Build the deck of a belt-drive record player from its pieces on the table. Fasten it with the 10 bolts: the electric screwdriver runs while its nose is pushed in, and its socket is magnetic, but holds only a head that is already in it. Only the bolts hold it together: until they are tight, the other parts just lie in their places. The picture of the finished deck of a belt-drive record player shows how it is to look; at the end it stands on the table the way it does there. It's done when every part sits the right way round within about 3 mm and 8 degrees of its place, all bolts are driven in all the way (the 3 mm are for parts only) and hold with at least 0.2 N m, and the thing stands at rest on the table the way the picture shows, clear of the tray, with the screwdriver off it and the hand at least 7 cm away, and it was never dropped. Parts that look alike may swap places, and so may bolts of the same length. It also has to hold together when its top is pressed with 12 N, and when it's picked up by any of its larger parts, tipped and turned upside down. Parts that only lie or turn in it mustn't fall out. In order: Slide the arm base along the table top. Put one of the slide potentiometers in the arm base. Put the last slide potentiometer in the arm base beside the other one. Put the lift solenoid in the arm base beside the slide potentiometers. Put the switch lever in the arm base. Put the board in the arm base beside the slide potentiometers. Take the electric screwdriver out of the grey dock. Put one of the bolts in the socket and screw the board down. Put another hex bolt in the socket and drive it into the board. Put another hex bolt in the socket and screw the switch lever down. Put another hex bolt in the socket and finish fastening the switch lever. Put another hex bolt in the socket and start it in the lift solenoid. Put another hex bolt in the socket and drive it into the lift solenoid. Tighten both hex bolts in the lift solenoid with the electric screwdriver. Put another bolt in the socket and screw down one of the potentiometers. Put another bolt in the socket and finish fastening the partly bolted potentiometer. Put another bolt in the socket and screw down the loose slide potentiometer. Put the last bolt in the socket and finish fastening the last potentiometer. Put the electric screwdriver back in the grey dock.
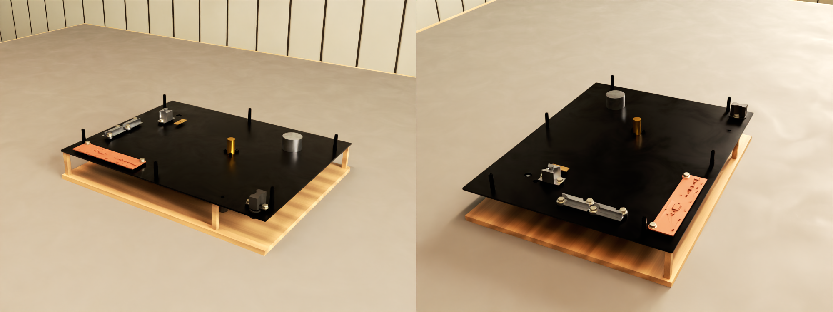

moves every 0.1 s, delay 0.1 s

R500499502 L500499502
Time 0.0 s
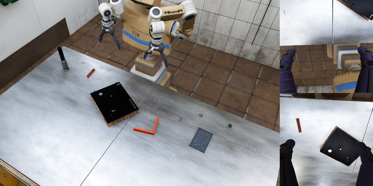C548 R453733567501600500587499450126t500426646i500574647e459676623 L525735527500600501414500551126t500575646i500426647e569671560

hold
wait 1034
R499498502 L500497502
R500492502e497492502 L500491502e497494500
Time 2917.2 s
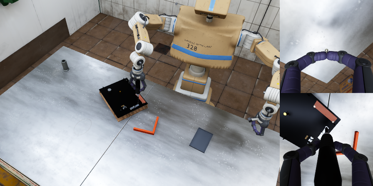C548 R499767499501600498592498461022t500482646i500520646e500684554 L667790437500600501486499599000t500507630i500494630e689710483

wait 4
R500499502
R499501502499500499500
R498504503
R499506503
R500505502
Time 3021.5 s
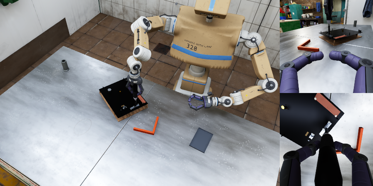C548 R495770494501600498592498460022t500482645i500521646e504688548 L577788488400503501501500600009t500513630i500487631e698765503

R500498501
hold
hold
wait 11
R501496502
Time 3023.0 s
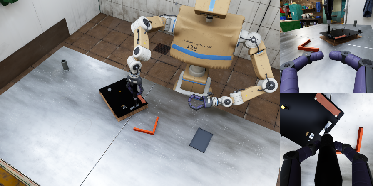C548 R494770494502600498592498460022t500482645i500521646e504688548 L577788488400503501501500600009t500513630i500487631e698765503

R501492502
R501489502
R501489502
R501492502
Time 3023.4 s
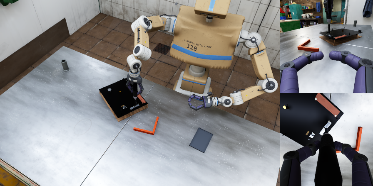C548 R494767494502600498592498460022t500482645i500521646e505687549 L577788488400503501501500600009t500513630i500487631e698765503

hold
hold
hold
hold
hold
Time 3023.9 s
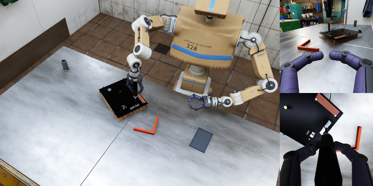C548 R494767494502600498592498460022t500482645i500521646e505687549 L577788488400503501501500600009t500513630i500487631e698765503

hold
hold
hold
hold
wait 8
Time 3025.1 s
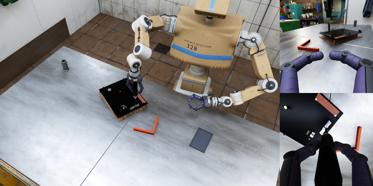C548 R494767494502600498592498460022t500482645i500521646e505687549 L577788488400503501501500600009t500513630i500487631e698765503

hold
hold
hold
hold
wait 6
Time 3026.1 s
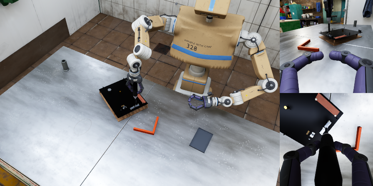C548 R494767494502600498592498460022t500482645i500521646e505687549 L577788488400503501501500600009t500513630i500487631e698765503

hold
hold
hold
hold
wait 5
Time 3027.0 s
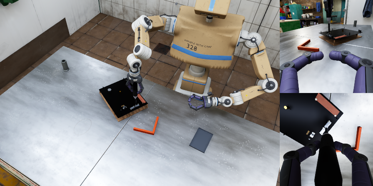C548 R494767494502600498592498460022t500482645i500521646e505687549 L577788488400503501501500600009t500513630i500487631e698765503

hold
hold
hold
hold
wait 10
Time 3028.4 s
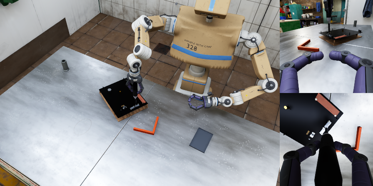C548 R494767494502600498592498460022t500482645i500521646e505687549 L577788488400503501501500600009t500513630i500487631e698765503

hold
hold
hold
hold
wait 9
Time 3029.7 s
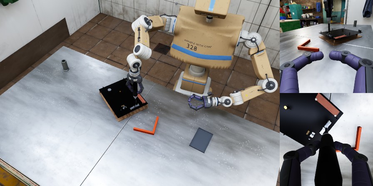C548 R494767494502600498592498460022t500482645i500521646e505687549 L577788488400503501501500600009t500513630i500487631e698765503

hold
hold
hold
hold
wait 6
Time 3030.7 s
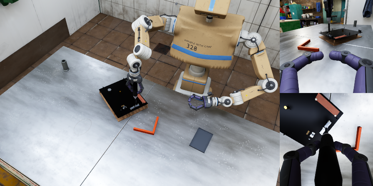C548 R494767494502600498592498460022t500482645i500521646e505687549 L577788488400503501501500600009t500513630i500487631e698765503

hold
hold
hold
hold
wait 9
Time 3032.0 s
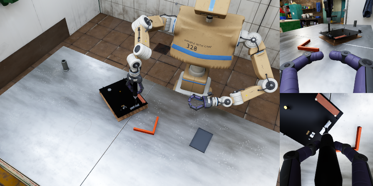C548 R494767494502600498592498460022t500482645i500521646e505687549 L577788488400503501501500600009t500513630i500487631e698765503

hold
hold
hold
hold
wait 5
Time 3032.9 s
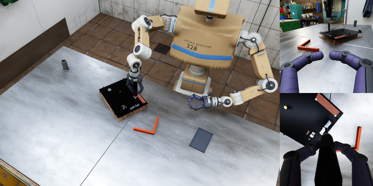C548 R494767494502600498592498460022t500482645i500521646e505687549 L577788488400503501501500600009t500513630i500487631e698765503

hold
hold
hold
hold
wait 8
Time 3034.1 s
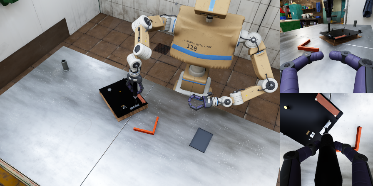C548 R494767494502600498592498460022t500482645i500521646e505687549 L577788488400503501501500600009t500513630i500487631e698765503

hold
hold
hold
hold
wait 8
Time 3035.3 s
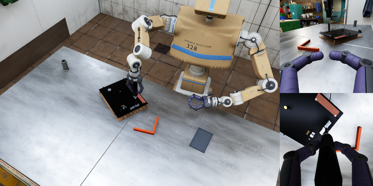C548 R494767494502600498592498460022t500482645i500521646e505687549 L577788488400503501501500600009t500513630i500487631e698765503

hold
hold
hold
hold
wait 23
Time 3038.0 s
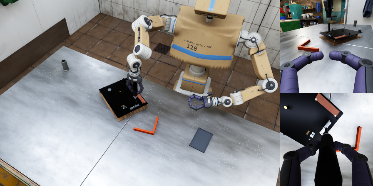C548 R494767494502600498592498460022t500482645i500521646e505687549 L577788488400503501501500600009t500513630i500487631e698765503

hold
hold
hold
hold
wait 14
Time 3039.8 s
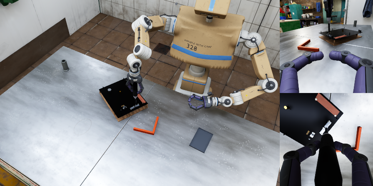C548 R494767494502600498592498460022t500482645i500521646e505687549 L577788488400503501501500600009t500513630i500487631e698765503

hold
hold
hold
hold
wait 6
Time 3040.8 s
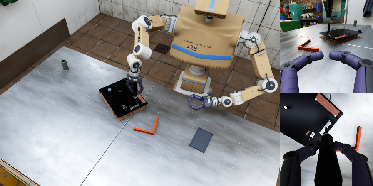C548 R494767494502600498592498460022t500482645i500521646e505687549 L577788488400503501501500600009t500513630i500487631e698765503

hold
hold
hold
hold
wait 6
